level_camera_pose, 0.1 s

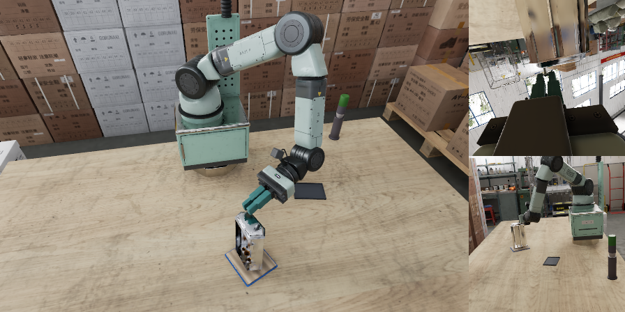R 31 591 484, -76 24 -61, 63 0 -78, 8. Camera 800, -1 65 76, 100 1 0
R508648371424524439563500422008

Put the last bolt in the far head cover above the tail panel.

R508648371424524439563500422000
